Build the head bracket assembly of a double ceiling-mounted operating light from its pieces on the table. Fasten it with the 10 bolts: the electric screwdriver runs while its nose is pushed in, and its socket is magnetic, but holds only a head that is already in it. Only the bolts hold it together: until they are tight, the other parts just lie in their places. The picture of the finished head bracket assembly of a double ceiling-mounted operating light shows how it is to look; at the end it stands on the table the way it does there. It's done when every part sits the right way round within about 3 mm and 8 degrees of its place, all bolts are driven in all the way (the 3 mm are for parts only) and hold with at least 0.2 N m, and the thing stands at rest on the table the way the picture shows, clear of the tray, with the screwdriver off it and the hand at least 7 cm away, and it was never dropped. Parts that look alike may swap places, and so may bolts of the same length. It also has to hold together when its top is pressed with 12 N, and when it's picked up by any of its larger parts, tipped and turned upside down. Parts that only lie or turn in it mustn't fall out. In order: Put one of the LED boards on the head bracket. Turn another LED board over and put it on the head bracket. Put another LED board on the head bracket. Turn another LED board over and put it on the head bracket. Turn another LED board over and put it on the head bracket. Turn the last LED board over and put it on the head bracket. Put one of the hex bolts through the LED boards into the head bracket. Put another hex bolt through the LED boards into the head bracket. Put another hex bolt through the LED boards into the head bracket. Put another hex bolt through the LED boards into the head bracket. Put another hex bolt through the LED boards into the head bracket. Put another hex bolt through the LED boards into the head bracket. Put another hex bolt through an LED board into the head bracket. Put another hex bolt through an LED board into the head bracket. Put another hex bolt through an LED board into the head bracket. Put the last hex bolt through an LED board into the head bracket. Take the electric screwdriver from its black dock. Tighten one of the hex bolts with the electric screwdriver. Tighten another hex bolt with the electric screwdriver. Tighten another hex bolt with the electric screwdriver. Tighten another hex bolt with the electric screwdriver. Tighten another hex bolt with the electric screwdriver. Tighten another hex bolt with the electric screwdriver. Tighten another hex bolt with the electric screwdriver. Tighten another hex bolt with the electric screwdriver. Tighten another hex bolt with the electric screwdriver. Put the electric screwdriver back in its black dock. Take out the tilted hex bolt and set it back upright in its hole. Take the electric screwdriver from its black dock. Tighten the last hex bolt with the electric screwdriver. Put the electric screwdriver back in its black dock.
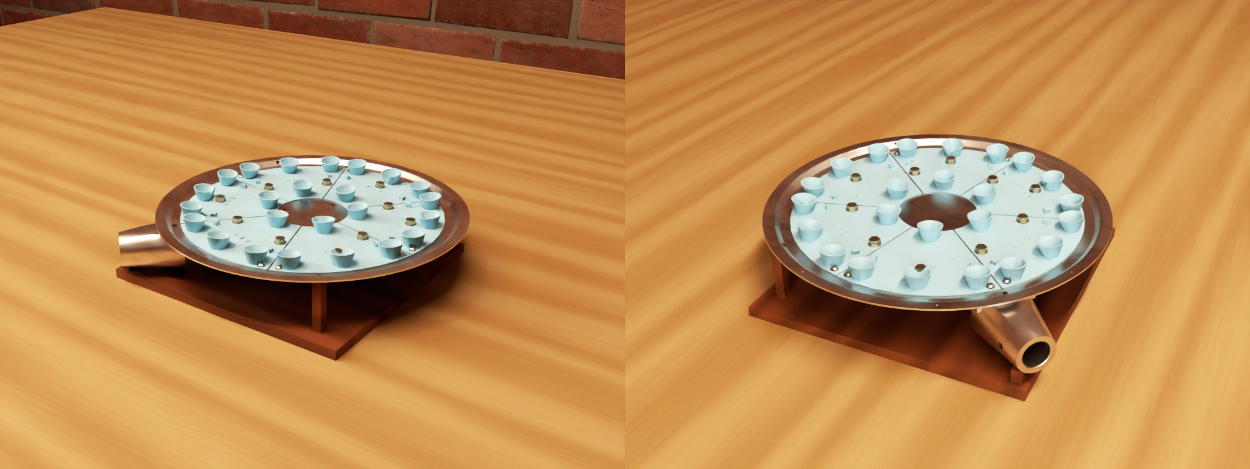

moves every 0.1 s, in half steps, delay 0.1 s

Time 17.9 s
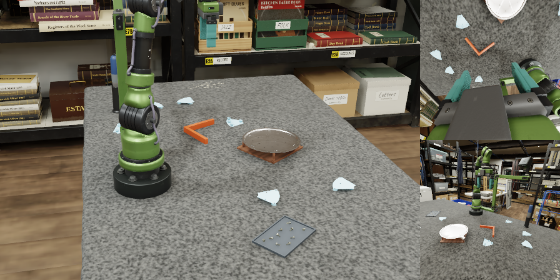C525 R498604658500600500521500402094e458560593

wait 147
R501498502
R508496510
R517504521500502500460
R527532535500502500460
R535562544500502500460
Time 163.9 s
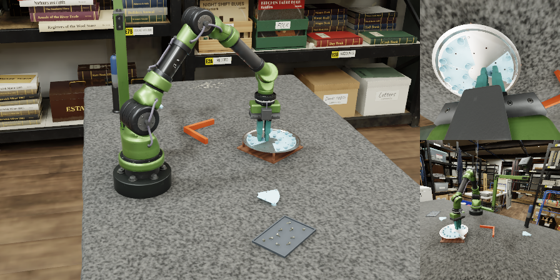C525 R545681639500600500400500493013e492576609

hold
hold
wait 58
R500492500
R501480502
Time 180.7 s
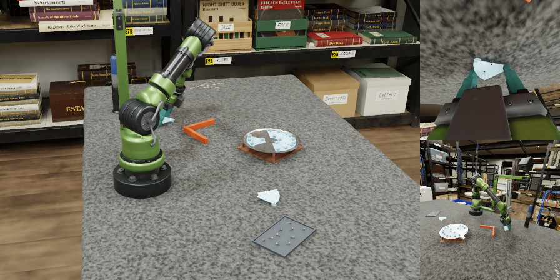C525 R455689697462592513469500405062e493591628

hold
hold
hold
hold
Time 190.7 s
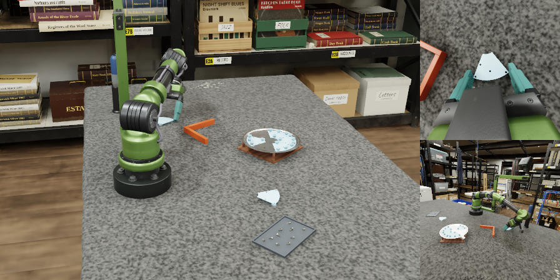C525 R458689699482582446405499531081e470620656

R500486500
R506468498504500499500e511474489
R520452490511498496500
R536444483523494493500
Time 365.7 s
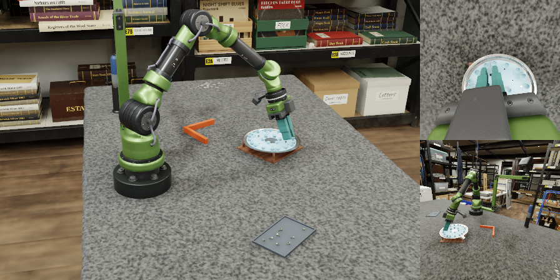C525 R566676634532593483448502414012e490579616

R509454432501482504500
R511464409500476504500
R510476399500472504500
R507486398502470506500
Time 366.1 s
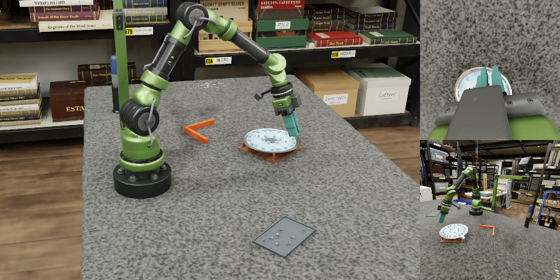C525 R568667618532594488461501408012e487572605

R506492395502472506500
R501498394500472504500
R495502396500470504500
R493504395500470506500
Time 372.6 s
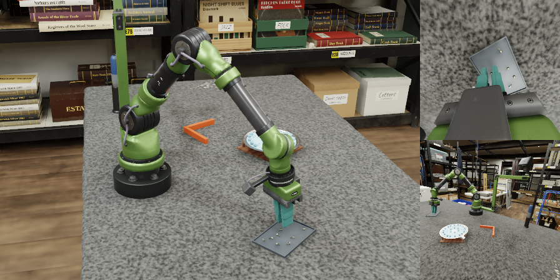C525 R548686525515598509552500415012e489578549

R501512497
R502512499
R500510500
R500508500
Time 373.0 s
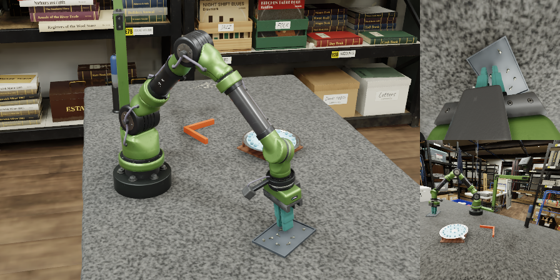C525 R548688524515598509551500414012e490579548

R500506500
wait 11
R500500500500500500497
hold
hold
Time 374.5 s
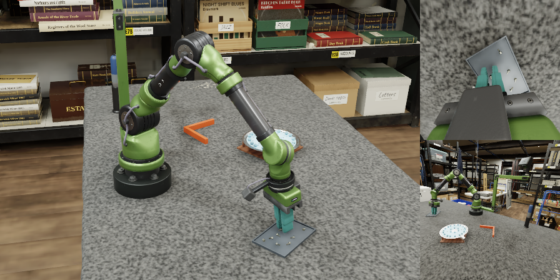C525 R548689524515598509551500414012e490580548

hold
R500500500500500500497
hold
hold
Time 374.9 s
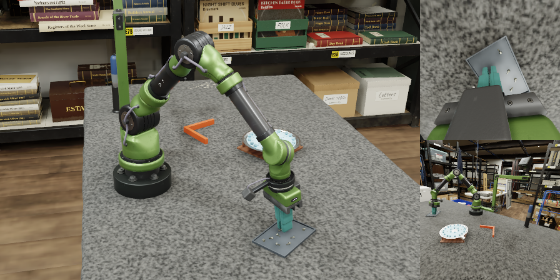C525 R548689524515598509551500414006e490580548

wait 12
R500498500
R500488500
R501476502
R507464517500502500500
R516454535500504500500
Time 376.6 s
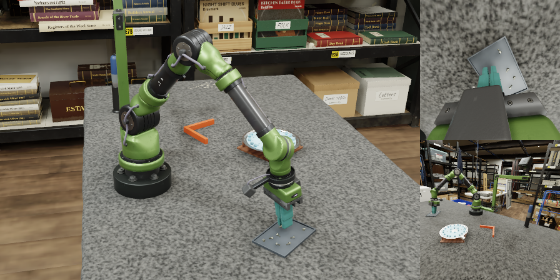C525 R548686525515598509551500414006e489578549

R527454556500506500500
R534458575500508500500
R537466587500508500500
R534474592500510500500
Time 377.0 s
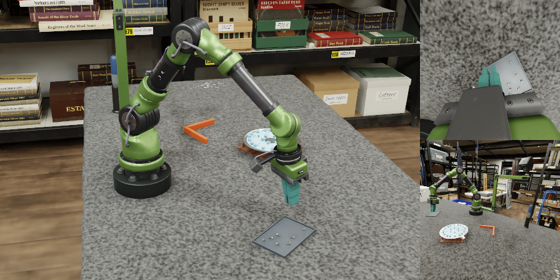C525 R555676538516598507547499412006e488574557

R532480597501510502500
R529484600500508500500
R525486600500508500500
R520488600502510499500
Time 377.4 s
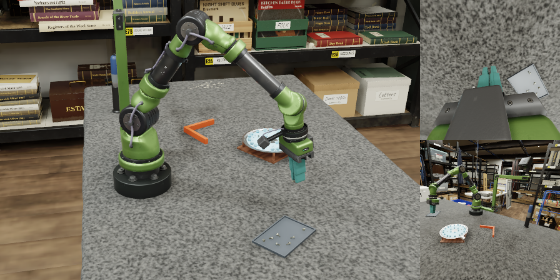C525 R561672560516599506540499409006e489571568

R516490599502510499500
R512494601500508500500
R506498601500508500500
R499498601502508499500
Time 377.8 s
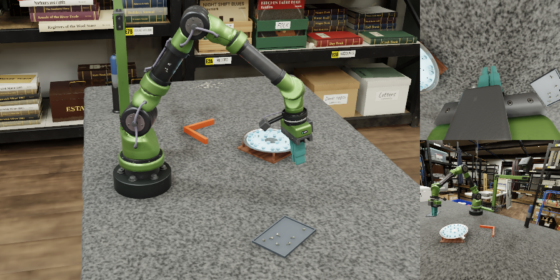C525 R565670582516599505534499406006e490570577

R495496601502508499500
R493494602500510500500
R489496601500510500500
R484498601502508499500
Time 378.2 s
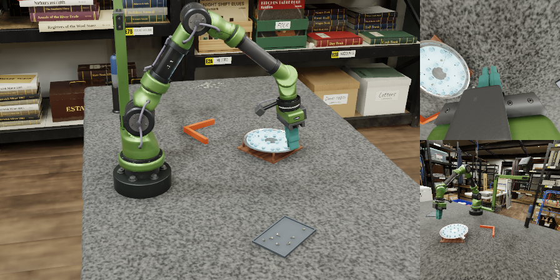C525 R563669604517598504527499404006e490570586

R479498599502508499500
R474496598500508500500
R470498598500508500500
R468500599500508500500
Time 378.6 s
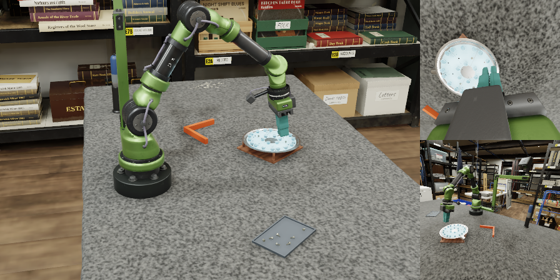C525 R558669625517598503521499402006e489570595

R463502596501510502500
R460506595503510501500
R457504592502508499500
R451502588500508500500
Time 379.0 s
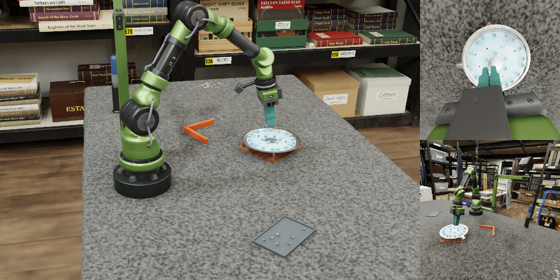C525 R550670646517598502514500401006e487572605

R445502584500508500500
R443504583500508500500
R439506580500508500500
R437506579502508499500
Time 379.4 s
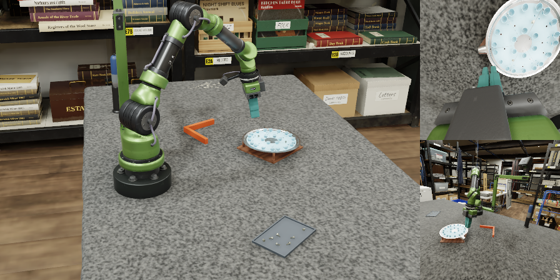C525 R538670665518598501508499400006e483574614

R433508576502508499500
R432512572501508502500
R428518569501508502500
R425524566500508500500
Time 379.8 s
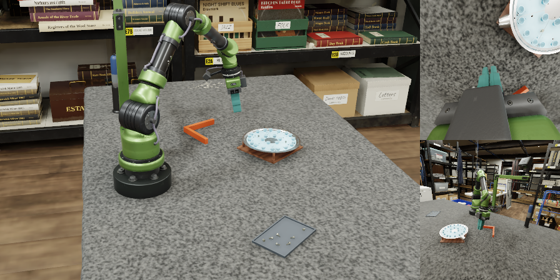C525 R524672681517598500501500400006e478577623

R429532558500508500500
R439538546500508500500
R459540527e497520525
R479534513
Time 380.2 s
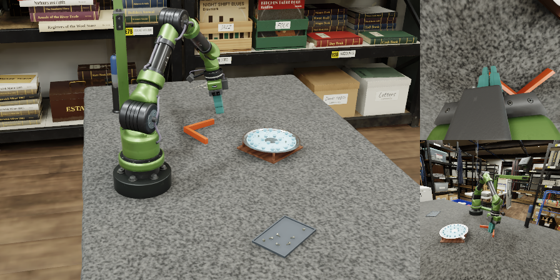C525 R509680693518598498496499400006e473582632

R493520505e512508504
hold
hold
hold
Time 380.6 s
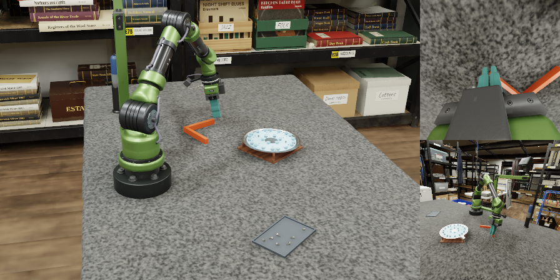C525 R508683694518598499496499400006e475584634

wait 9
R500504500501500497500
R500508500500498496500
R502508499500496494500
R502508499
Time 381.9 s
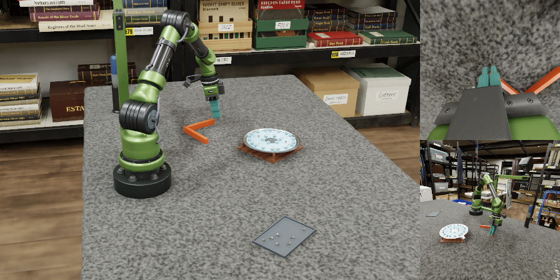C525 R508684694519598499496500400006e474584634

R500504500499498498500
hold
hold
hold
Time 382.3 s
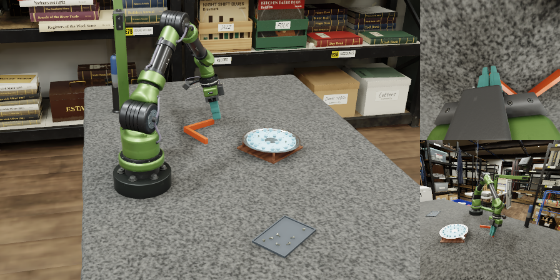C525 R508685694521598499498500400006e474584634

hold
hold
hold
R500500500500500500504
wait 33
R500496500501500502500
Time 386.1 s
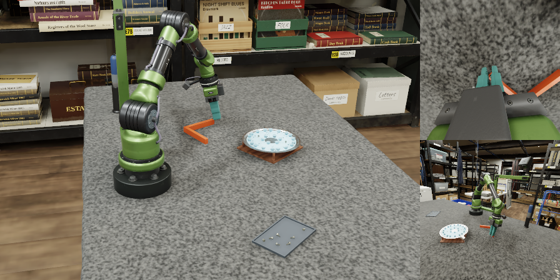C525 R508685694521598499498500400010e474584634

R500490500500500506503
R502488499500502515500
R502494499501502525500
R502500499502502532500
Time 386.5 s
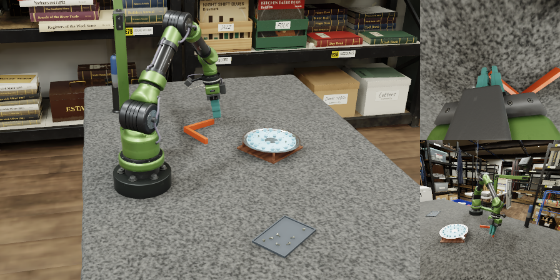C525 R508683694513599499497500400011e476584633

R502502499501502534500
R500504500501502536500
R500504500502502538500
R500502500501502536500
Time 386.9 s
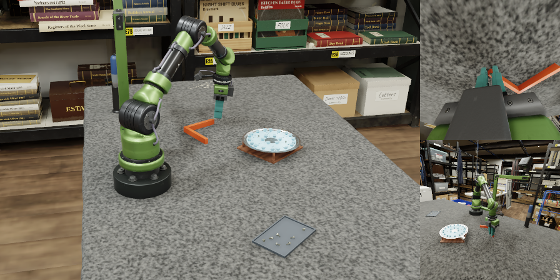C525 R508684694487599500496500400013e486588631

R500502500501502536500
R500504500501502536500
R502504499503502535500
R499504498503502535500
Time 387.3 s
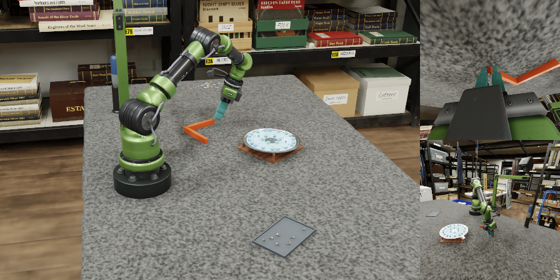C525 R508684694461592502495500400013e496596631

R499504498502502538500
R498504501502502538500
R500506500503502535500
R498506501503502533500
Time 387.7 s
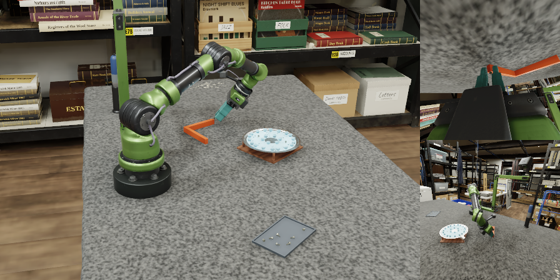C525 R508685693437578504493500400013e504608631

R500506500503502533500
R497506499503502525500
R496508500501502514500
R494510500
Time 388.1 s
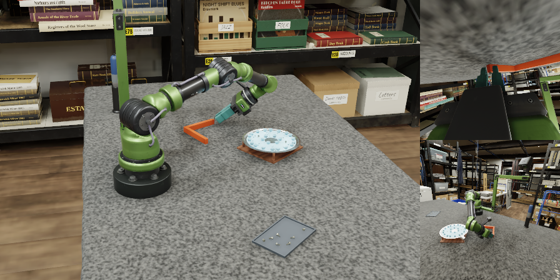C525 R508686693423563507492501400013e509621631

R492510501
R494506500500500500500
hold
R500502500
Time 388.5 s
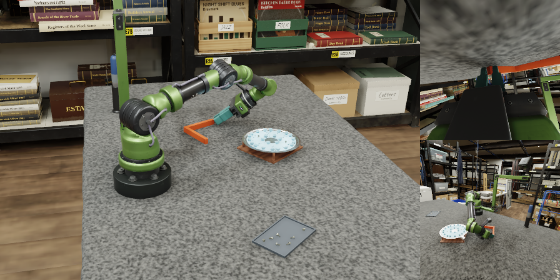C525 R506688693422562507491500400013e509622631

hold
hold
Re491494510
hold
hold
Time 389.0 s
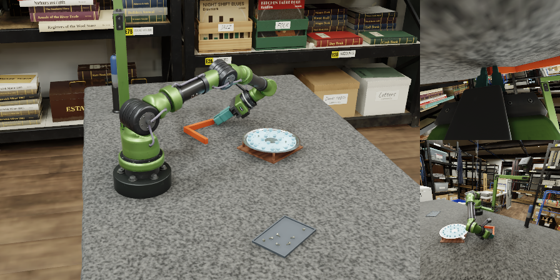C525 R506688693422562507491500400013e509622632

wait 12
R500500500500500500496
hold
hold
hold
R500500500500500500497
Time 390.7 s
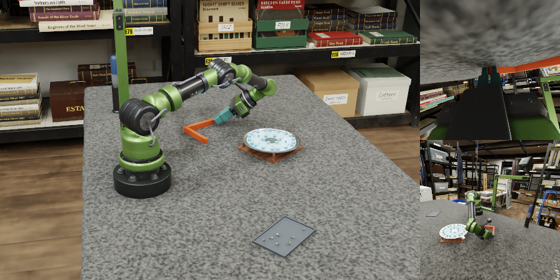C525 R506688693422562507491500400009e508622632

hold
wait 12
R500494500
R499482498
R507466495500498496500
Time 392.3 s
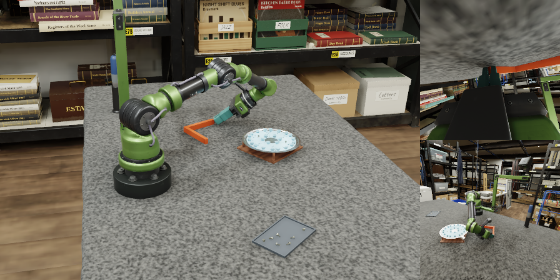C525 R506688694422562507491500400006e508621632

R519454488500494489500
R538448476498486479500
R557452465498480468500
R569460457500478461500
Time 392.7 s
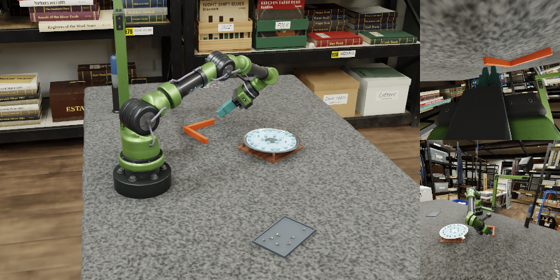C525 R511679691427568503496501400006e507614631

R570470453503476458500
R567478452503476458500
R567482452505476459500
R566486450507476458500
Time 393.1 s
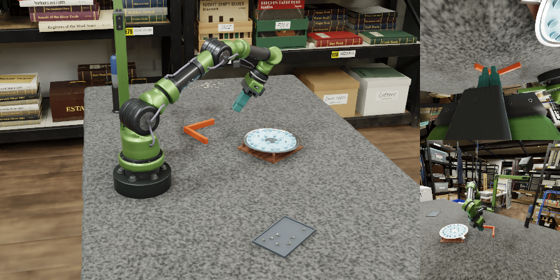C525 R526671681451587494514500401006e504603627

R564486451510476460500
R564488451511476461500
R564490451512476461500
R564492449514478460500
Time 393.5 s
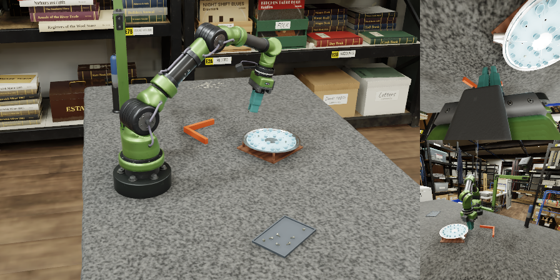C525 R540669670481598494532500405006e500589619

R564494449515478462500
R563498447518476463500
R560504446520476464500
R555514448521478466500
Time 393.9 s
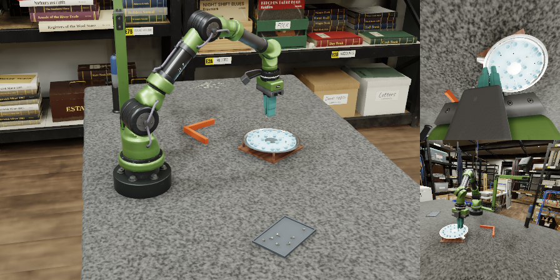C525 R554668658510599505548500412006e496579608

R549528455520480468500
R536536466515484477500
R520536479508492488500
R508528493
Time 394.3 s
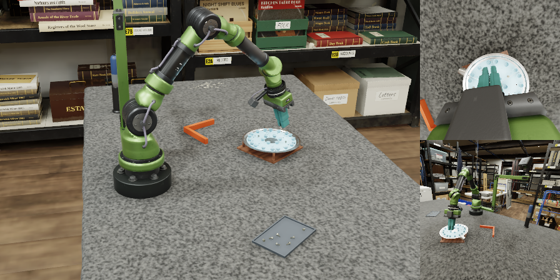C525 R564673649529593521560499420006e496576598

R504514499
hold
hold
hold
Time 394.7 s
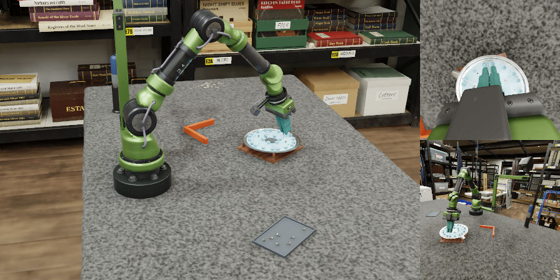C525 R565677648530593523561500421006e498577597

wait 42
R500506500497498499500
R500512500495498498500
R500512500496498500500
R500508500
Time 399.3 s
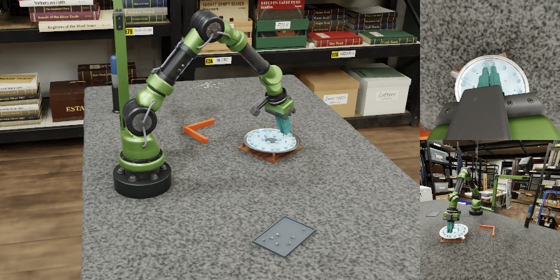C525 R565678648531593521562498421006e498577598

hold
hold
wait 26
R501500502498496501500
hold
